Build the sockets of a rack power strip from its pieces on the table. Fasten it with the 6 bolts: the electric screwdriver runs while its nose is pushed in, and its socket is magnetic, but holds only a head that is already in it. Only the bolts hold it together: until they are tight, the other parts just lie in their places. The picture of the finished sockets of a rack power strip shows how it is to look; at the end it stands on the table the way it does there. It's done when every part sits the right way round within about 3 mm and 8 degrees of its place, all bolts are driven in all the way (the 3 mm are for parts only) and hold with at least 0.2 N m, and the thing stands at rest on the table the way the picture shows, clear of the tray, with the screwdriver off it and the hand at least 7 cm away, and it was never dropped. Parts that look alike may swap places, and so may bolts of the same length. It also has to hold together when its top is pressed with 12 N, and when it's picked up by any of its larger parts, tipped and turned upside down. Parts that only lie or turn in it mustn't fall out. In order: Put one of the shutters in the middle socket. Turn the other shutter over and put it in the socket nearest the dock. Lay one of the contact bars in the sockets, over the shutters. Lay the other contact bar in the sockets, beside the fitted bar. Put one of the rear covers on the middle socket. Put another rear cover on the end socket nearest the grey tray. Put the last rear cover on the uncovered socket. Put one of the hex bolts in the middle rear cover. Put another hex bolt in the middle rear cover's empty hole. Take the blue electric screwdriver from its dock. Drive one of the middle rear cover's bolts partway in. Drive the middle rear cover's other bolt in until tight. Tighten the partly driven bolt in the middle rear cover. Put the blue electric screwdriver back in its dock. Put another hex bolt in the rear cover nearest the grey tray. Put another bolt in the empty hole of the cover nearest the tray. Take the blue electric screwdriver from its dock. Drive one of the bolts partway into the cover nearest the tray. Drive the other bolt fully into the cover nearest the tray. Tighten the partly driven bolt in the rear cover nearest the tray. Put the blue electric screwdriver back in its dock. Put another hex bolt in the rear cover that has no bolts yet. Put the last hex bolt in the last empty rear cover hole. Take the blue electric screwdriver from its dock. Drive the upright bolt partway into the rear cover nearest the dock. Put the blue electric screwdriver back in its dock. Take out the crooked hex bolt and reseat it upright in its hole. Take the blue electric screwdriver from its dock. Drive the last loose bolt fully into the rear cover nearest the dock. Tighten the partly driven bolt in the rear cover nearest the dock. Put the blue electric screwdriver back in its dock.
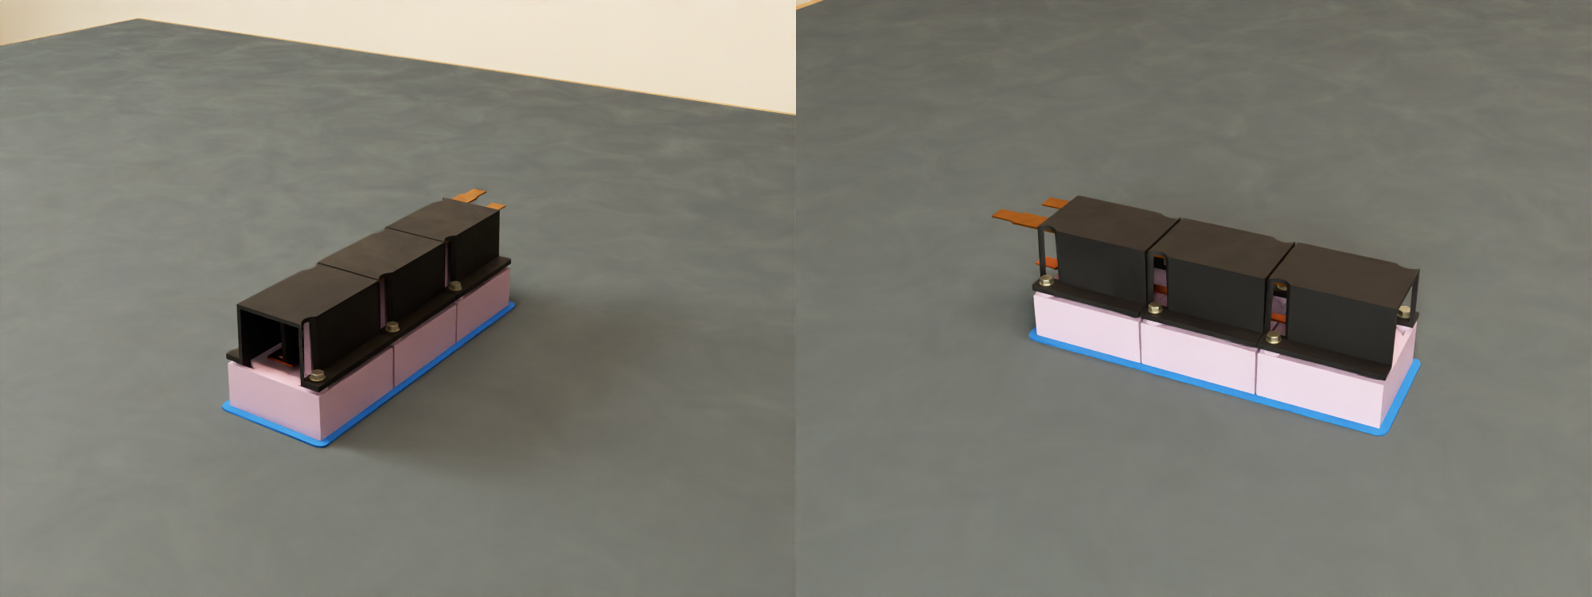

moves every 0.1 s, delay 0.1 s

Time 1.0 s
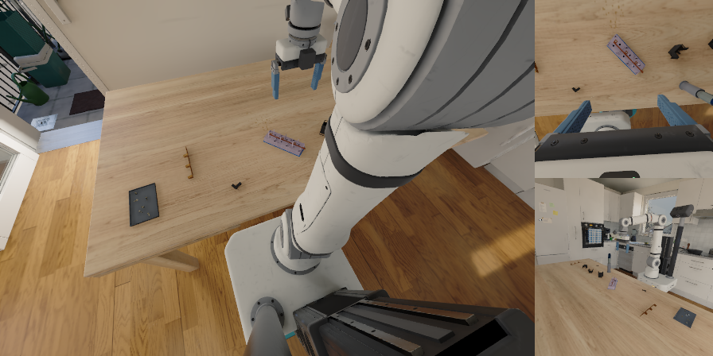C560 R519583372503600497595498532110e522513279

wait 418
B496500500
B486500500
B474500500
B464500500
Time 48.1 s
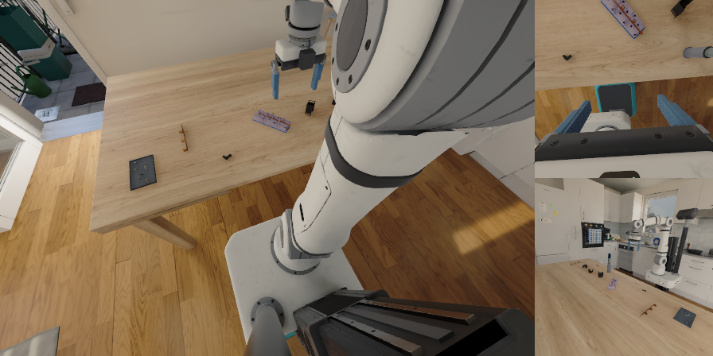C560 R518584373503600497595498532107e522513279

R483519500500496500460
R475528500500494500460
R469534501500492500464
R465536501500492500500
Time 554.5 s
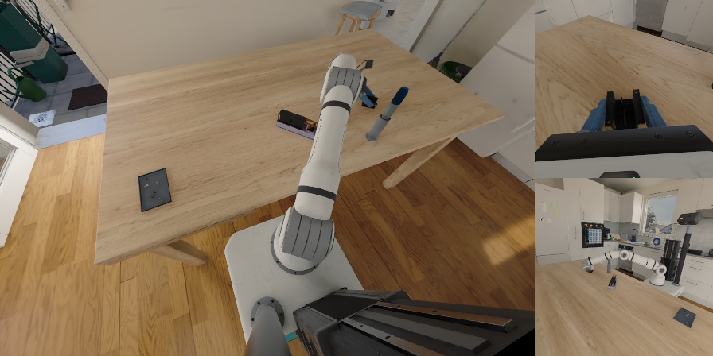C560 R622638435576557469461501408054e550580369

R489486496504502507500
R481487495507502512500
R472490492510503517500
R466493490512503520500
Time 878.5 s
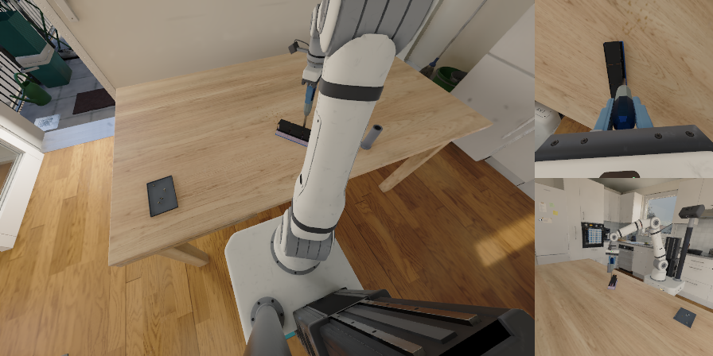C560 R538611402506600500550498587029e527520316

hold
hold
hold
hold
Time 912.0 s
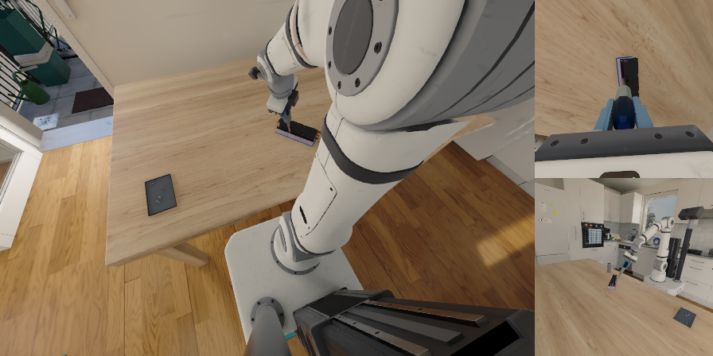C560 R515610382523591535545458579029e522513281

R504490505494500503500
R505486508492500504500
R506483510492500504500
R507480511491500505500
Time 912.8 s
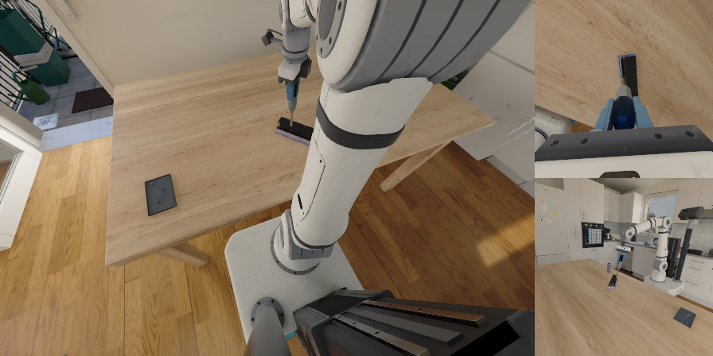C560 R520597389512599513551483584029e522513291

R524487504497517503500
R530490500499523502500
R533492498500526502500
R534493497500528501500
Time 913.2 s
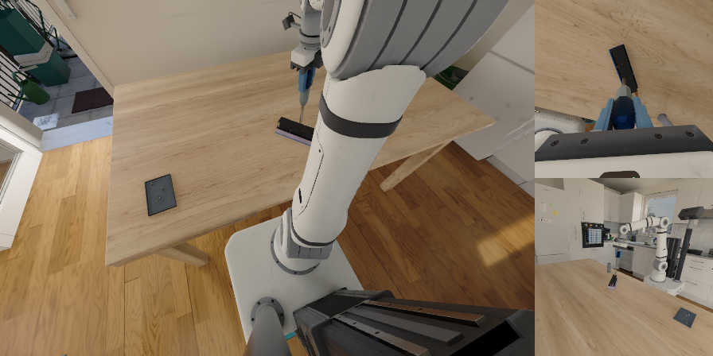C560 R531592391510599506573489567029e523514295

R534494499500528501500
R535494498500528501500
R535494497501528501500
R534494498501528501500
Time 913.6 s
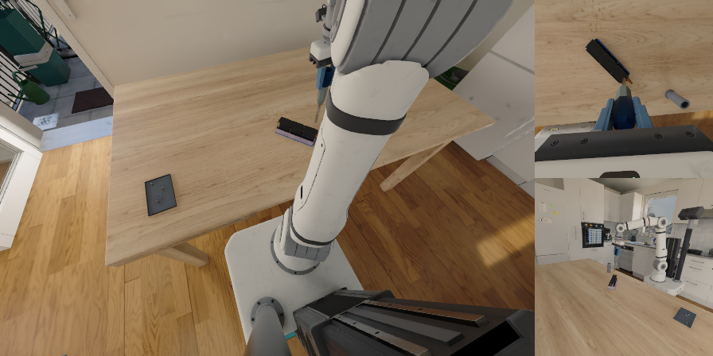C560 R546590390509600502594491532029e526514297

R534495498500528501500
R534494499500528501500
R534494499500528501500
R534494499501527501500
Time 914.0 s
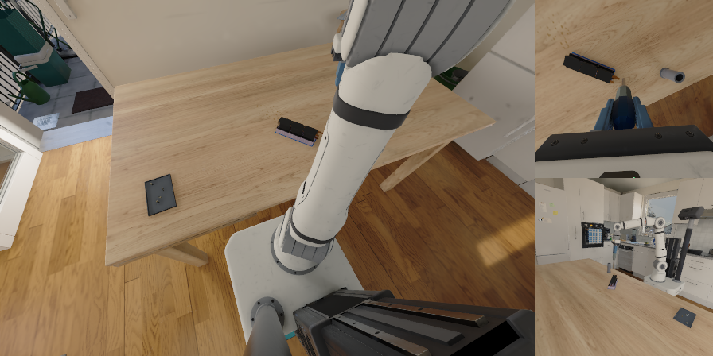C560 R561588390507600499599493491029e529515299

R535495499501527502500
R535494497500528502500
R534494497500528501500
R533494497500528501500
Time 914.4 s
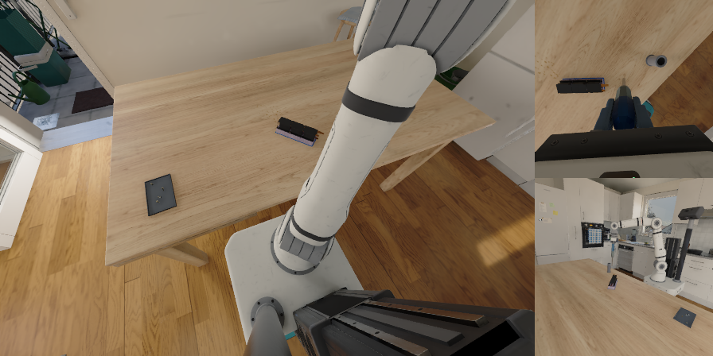C560 R577585389504600497588495452029e534516303

R534493497501528501500
R535493497501528501500
R535493498500527501500
R534494499500527501500
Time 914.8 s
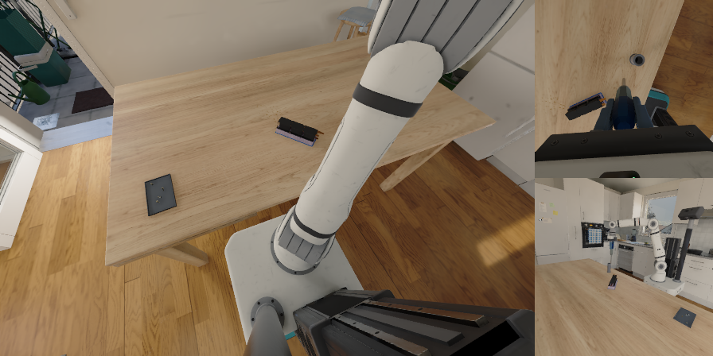C560 R592583388501600498561498421029e539518307

R534494499500527501500
R531495498500525501500
R527496499501522501500
R519497499501515501500
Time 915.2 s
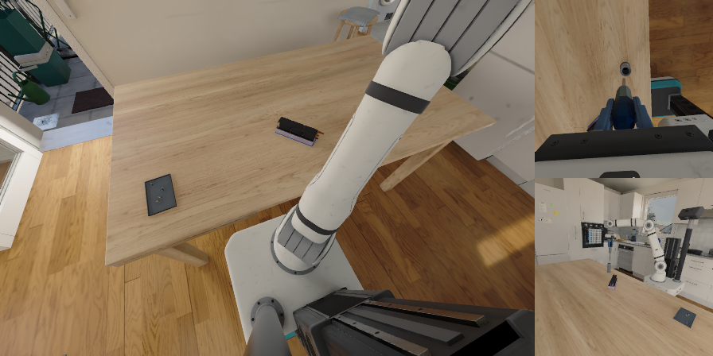C560 R606581387498600498527498404029e547522312

R511496499500509500500
hold
R501499500500501500500
hold
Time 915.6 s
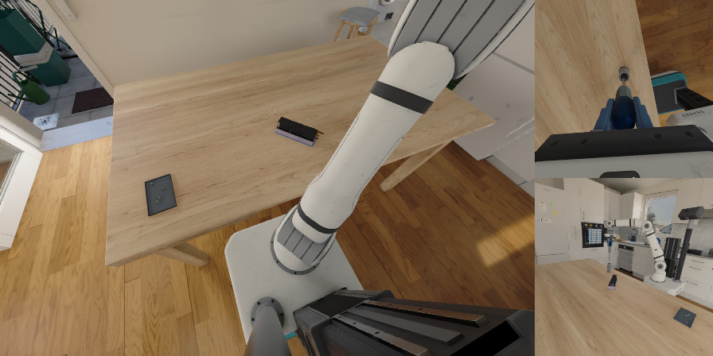C560 R610580386497600498515499401029e550523313

hold
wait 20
R500500500
R500503500
R500508500
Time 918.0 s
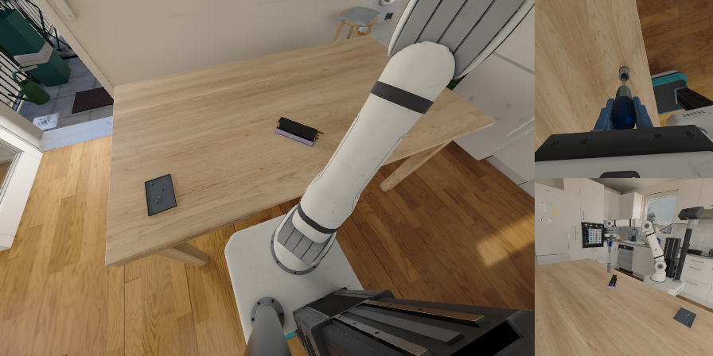C560 R610581386497600499515499401029e551523313

R500512500
R500518500
R500523500
R500528500
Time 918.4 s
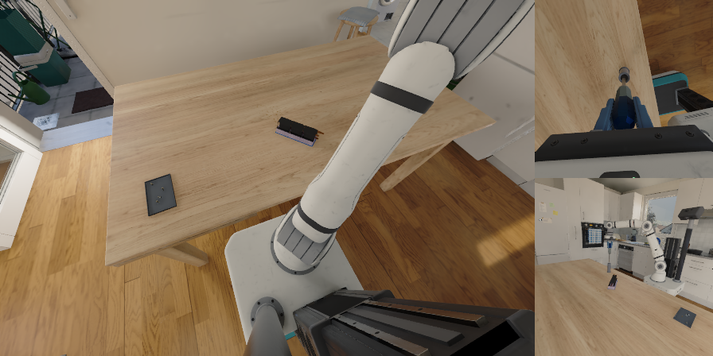C560 R610586386497600499515499401029e551523314

R499531500
R499532500
R499531500
R500526500
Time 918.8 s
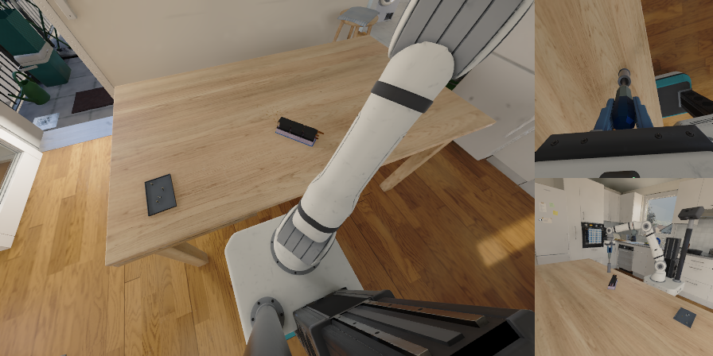C560 R610599386497600499515499401029e552524315

R500521500
R500513499
R500507499
R500502499
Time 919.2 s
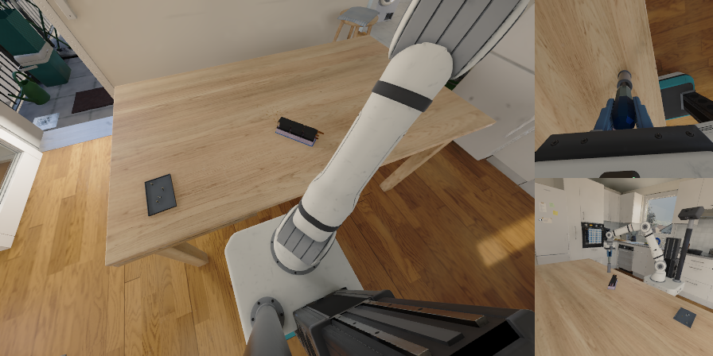C560 R610609386497600499515499401029e553525316

R500500500
hold
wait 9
R500500500
R500505499
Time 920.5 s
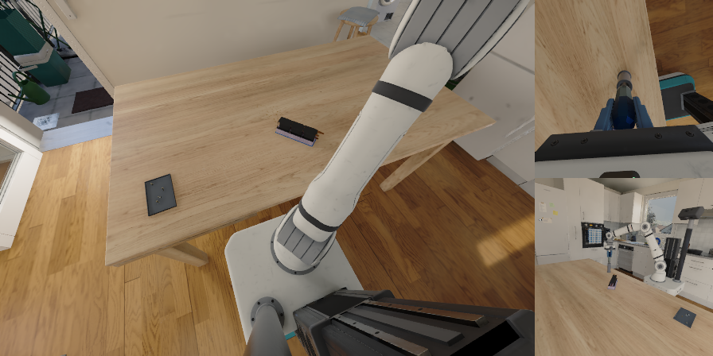C560 R610610386497600499515499401029e553525317

R501511499
R501511499
hold
hold
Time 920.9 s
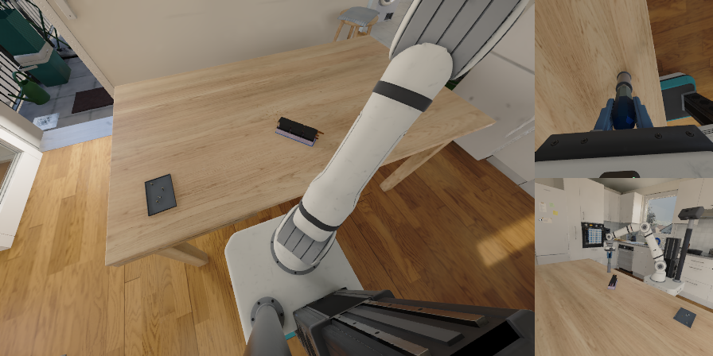C560 R610614386497600498515499401029e554526317

hold
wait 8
R500500500500500500529
hold
hold
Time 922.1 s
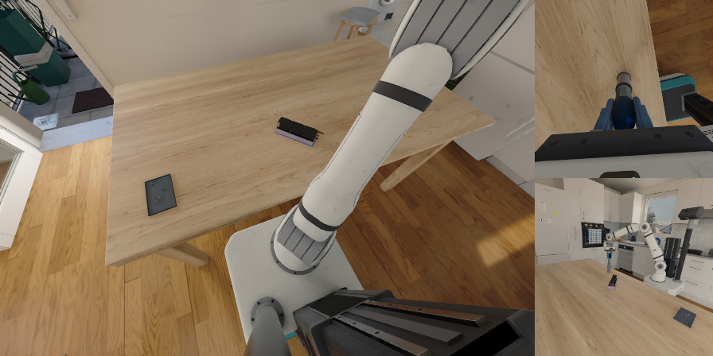C560 R610614386497600498515499401029e554526317

hold
hold
hold
hold
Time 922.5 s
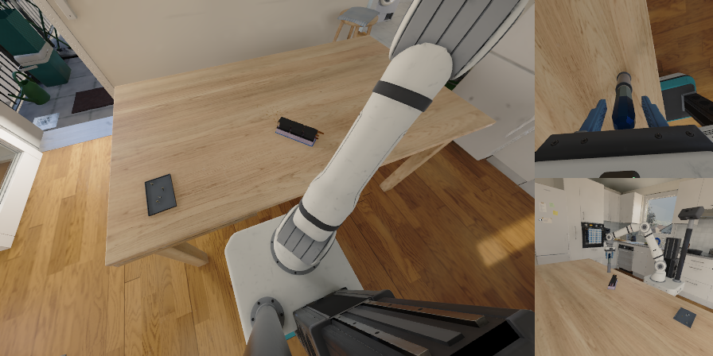C560 R610614386497600498515499401058e554526317

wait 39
R500498500
R500494500
R500487500
R500479500
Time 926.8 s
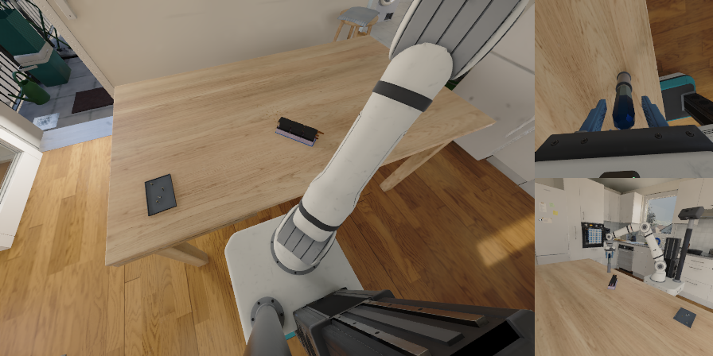C560 R610612386497600498515499401058e554526317

R500472500
R500467500
R500465500
R499466499500499501500
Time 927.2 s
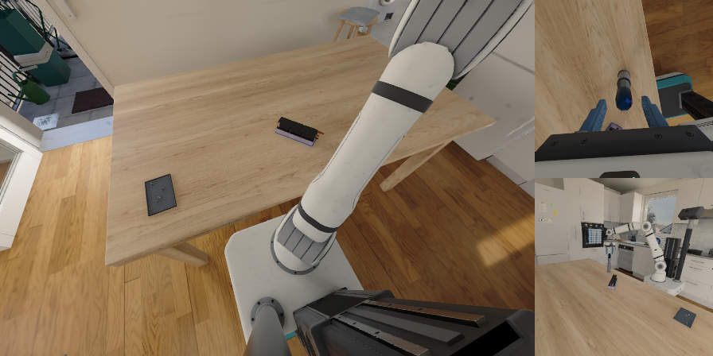C560 R610600386497600499515499401058e552524315

R495471499499497501500
R489478499499493502500
R480487500499487504460
R471497499498481505460
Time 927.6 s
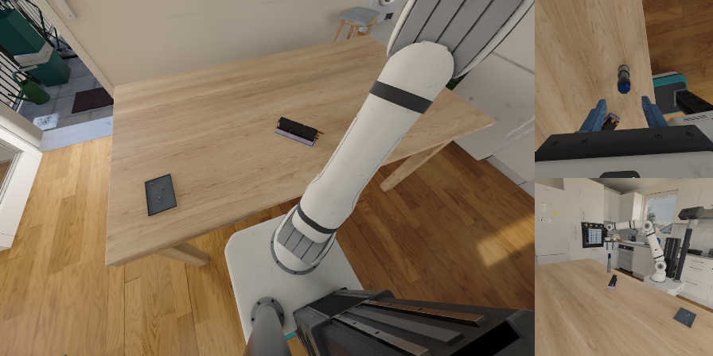C560 R607589386495600497523499403058e550523313

R464505498497477506460
R460510497497474507460
R459511497498473508467
R459512498498473508500
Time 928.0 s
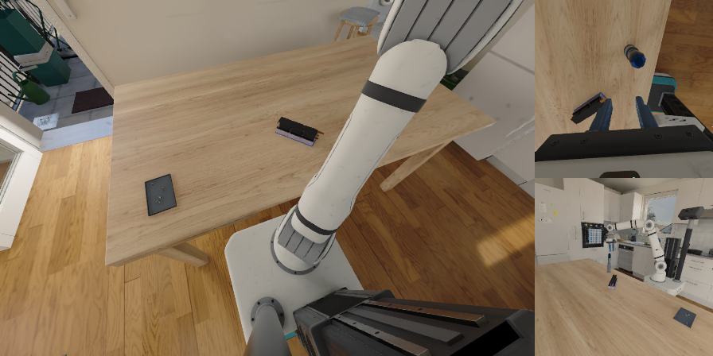C560 R591592386488599491555499416034e546521312

R458512498498474508500
R458511498499474509500
R458510497499474509500
R458510498499473509500
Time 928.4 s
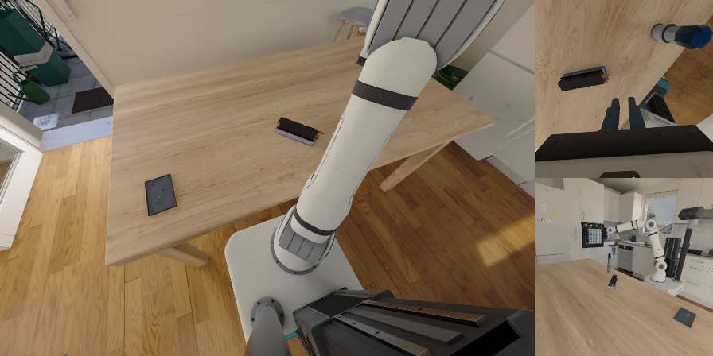C560 R573597385482597483582506444014e541520312

R457510498499473509500
R457510498499474509500
R456509496499474510500
R455508495500474510500
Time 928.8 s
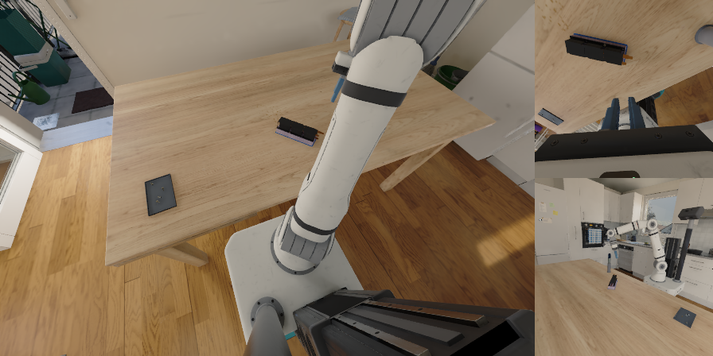C560 R555601384478594473596516479014e536520313

R454508493500474510500
R454509493499474510500
R455510494499474510500
R456511494499474510500
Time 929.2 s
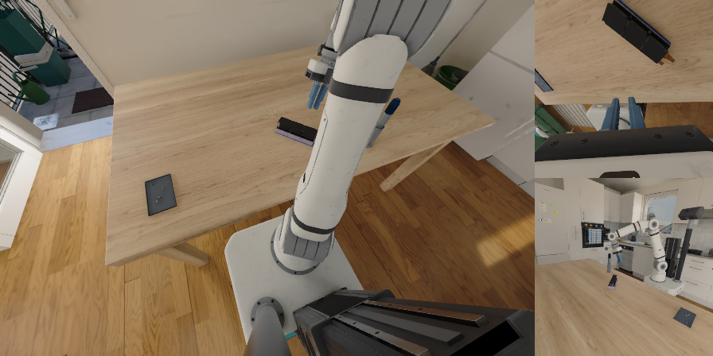C560 R535605382477590463594530517014e531520315

R456510492499474510500
R455510491499475511500
R455510490499475511500
R455509488498475511500
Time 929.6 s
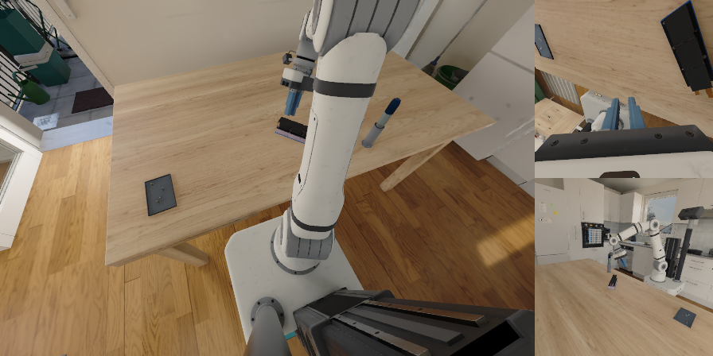C560 R515610378480586454575544549014e525521318

R455509487498474511500
R456509486498474511500
R456509485498475511500
R456509484498475511500
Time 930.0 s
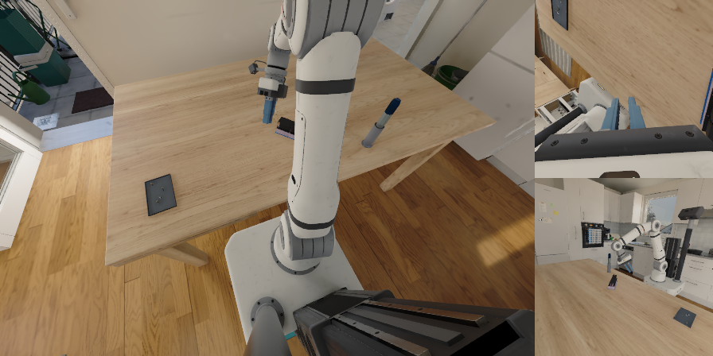C560 R496613372487582445544555571014e518522321

R456509483497475512500
R457509481497475512500
R459508480497476512500
R459507479497476513500
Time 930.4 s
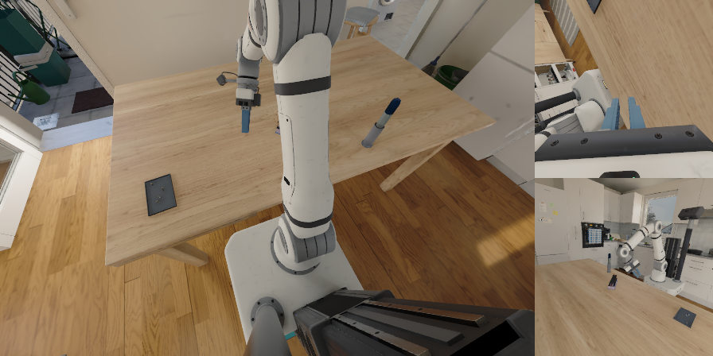C560 R477617364496578438506562578014e509525324

R459507479496476513500
R459509479496476513500
R460509479496476513500
R460509478495476514500
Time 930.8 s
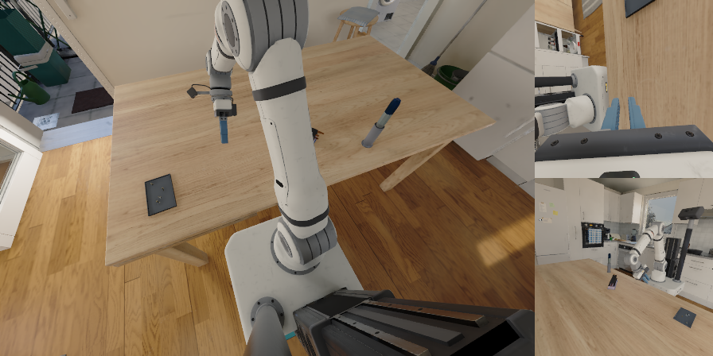C560 R460621355505575434466564570014e498528326

R460509477495477514500
R462511477495477514500
R463511477494477515500
R463510478494478515500
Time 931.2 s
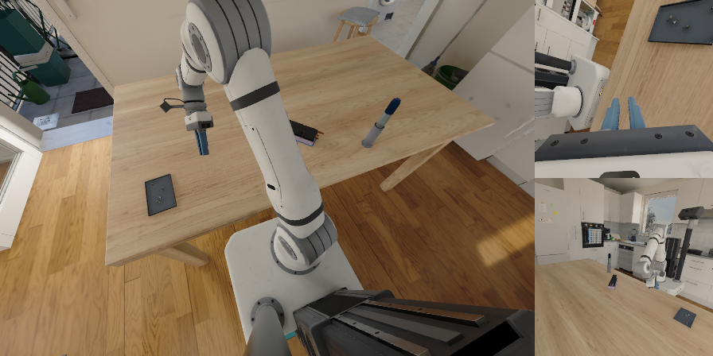C560 R443625345514571431433558547014e486533327

R464510479494478515500
R466509478493478516500
R467510477493479516500
R467510478493479517500
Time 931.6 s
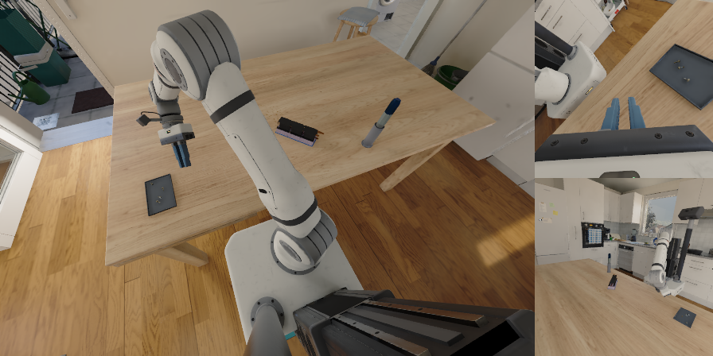C560 R429629336521569430411543515014e474539326

R466510478492480517500
R466511479492480517500
R468512480493481517500
R471511481493483516500
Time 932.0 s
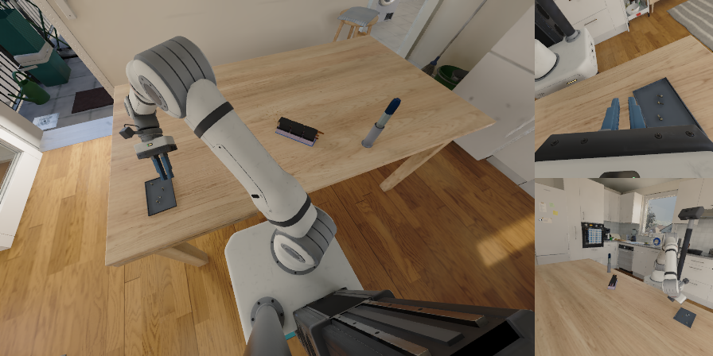C560 R415633327526567430403520483014e463546323

R476508485494486513500
R484505490496490509500
R491503494497495506500
hold
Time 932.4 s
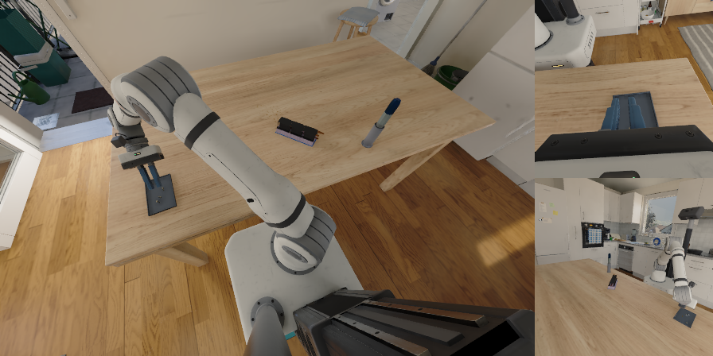C560 R406637321528566430407502464014e455552321

hold
R500499500500500500500
hold
R500500500
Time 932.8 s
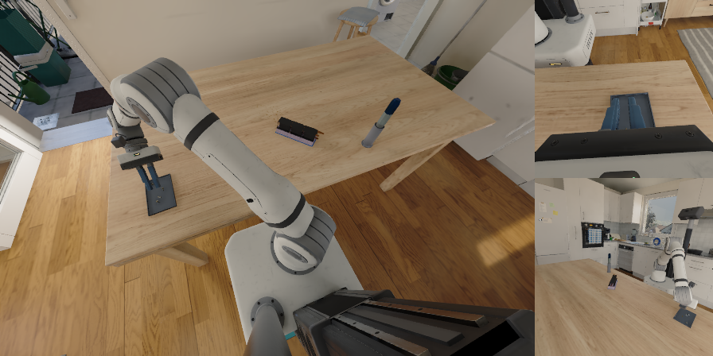C560 R405637321527566430407500463014e455552321

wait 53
R500501501
R500503502
R499506504499499499500
R498509505
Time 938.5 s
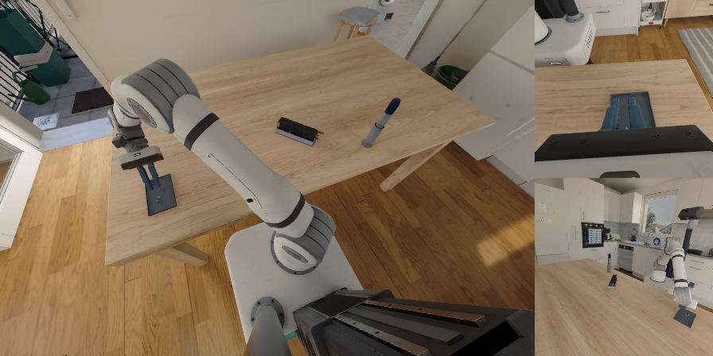C560 R405638322528566430407500463014e455553322

R497511506499498499500
R498512506498498499500
R497513506498498498500
R497513507498498499500
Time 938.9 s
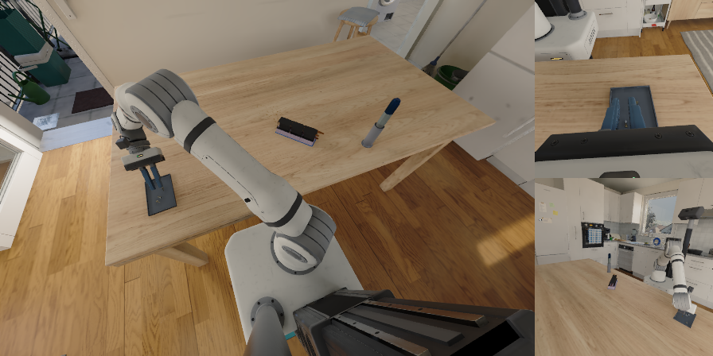C560 R404642324531563429408501461014e452558324

R497512507499498499500
R497511507498499499500
R497511506498499499500
R497510506499499499500
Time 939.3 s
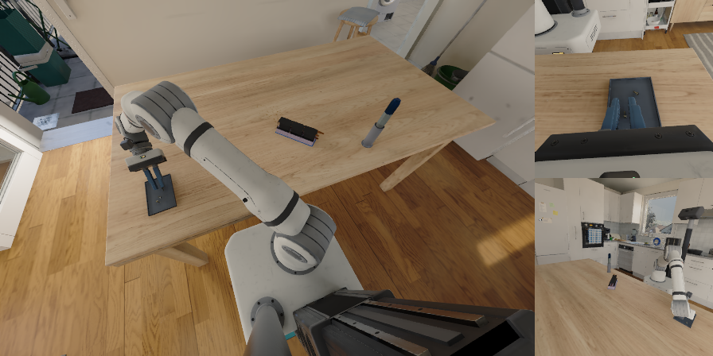C560 R403647327534561428409501459014e448565327

R499507505499499499500
R499504503
R499503501500499500500
hold
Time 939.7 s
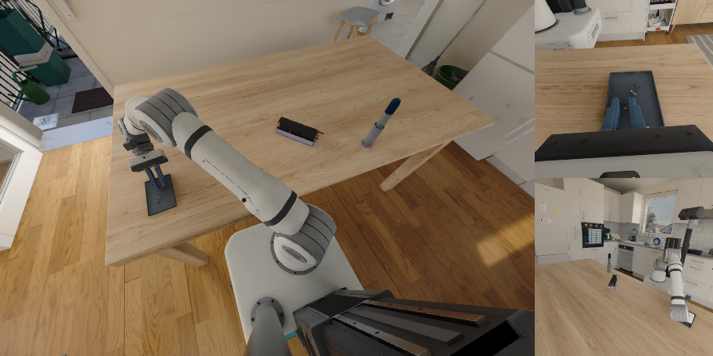C560 R402650329535559428410502457014e447570329

R500500500500500500500
hold
hold
hold
